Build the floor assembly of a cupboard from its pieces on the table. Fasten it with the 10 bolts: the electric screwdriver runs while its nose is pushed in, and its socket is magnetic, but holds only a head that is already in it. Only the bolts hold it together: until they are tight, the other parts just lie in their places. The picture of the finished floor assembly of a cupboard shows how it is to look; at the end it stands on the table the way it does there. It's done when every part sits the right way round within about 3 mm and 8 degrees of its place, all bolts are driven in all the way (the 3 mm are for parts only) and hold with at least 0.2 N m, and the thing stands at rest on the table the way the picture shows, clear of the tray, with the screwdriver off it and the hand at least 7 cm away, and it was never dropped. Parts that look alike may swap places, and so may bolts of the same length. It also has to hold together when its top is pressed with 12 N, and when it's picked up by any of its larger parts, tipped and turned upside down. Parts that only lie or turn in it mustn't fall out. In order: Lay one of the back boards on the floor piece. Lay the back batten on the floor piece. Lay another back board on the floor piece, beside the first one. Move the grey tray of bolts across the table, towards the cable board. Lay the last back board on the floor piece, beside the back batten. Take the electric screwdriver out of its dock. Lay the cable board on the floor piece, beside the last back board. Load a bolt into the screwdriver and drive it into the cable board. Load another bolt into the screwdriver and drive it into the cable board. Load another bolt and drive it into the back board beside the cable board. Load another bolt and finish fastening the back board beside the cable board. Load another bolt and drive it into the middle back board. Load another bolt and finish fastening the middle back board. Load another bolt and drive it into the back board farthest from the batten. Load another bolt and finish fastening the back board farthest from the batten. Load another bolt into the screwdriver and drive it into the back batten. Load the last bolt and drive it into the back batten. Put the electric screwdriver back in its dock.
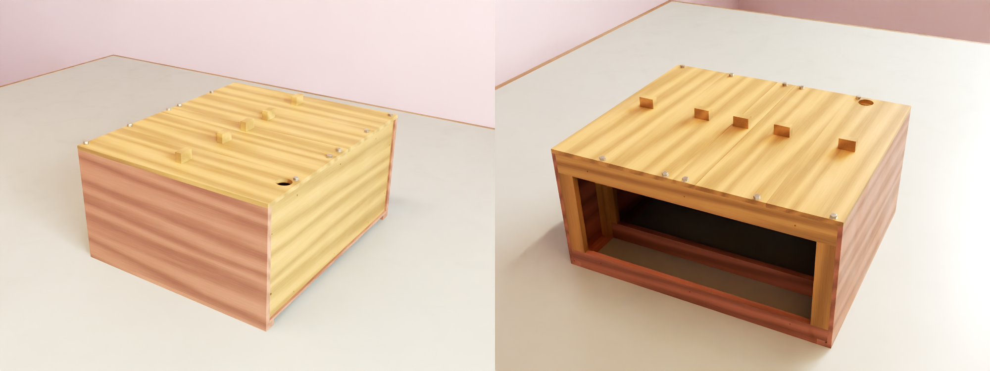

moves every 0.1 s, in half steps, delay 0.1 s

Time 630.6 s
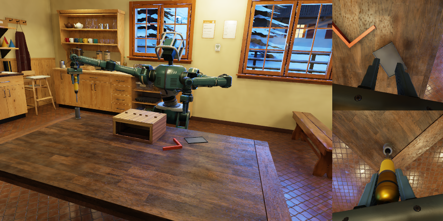C515 R315574700501600499425500434031e380536730 L539601609500600501546499589031e610545633

R498538501
R500530500
R502514499
hold
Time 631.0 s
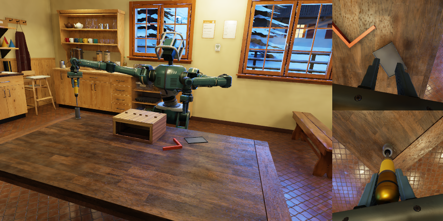C515 R314580701501600499425500434031e379539732 L538601609500600501546499589031e610545633

hold
hold
hold
R500498500
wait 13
R500508500
R500524500
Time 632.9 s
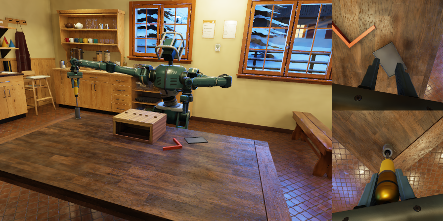C515 R314581700501600499425500434031e379539732 L539601609500600501546499589031e610545633

R501548502
R499570504
R499580504
R500576500
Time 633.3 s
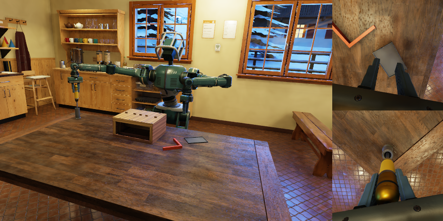C515 R314595701501600499425500434031e378544735 L538601609500600501546499589031e610545633

R501560498
R500542500
R500528500
R500520500
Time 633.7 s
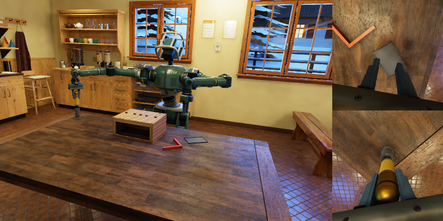C515 R314606701501600499425500434031e378547735 L538601609500600501546499589031e610545633

R500512500
hold
R499502502502500501500
hold
hold
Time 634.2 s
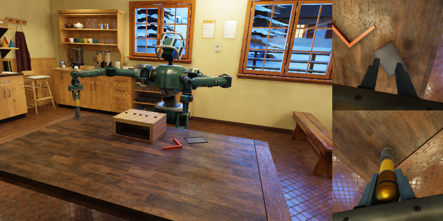C515 R314607701501600499425500434031e378547735 L539601609500600501546499589031e610545633

hold
R499504502502500501525
hold
R500502500500500500500
hold
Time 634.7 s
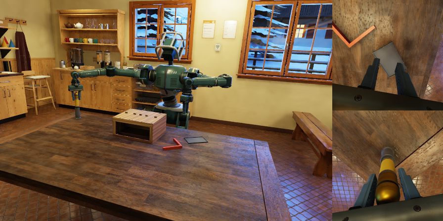C515 R314608701501600500425501434049e378548735 L539601609500600501546499589031e610546633

hold
hold
R500496500
R500482500
